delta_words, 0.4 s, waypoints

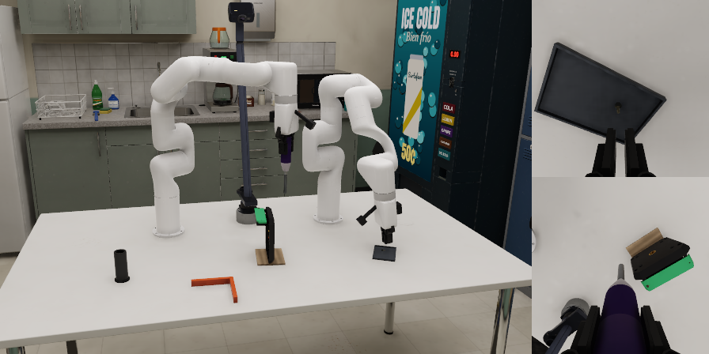R 71 401 1750, 2 100 0, -48 1 -88, 35. L 438 727 1730, 13 99 3, -23 0 97, 8. Camera 785, 0 28 96, 100 0 0

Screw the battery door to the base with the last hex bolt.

R up 1 close 35 L left 1 down 30 near 2 ccw 1 open 1
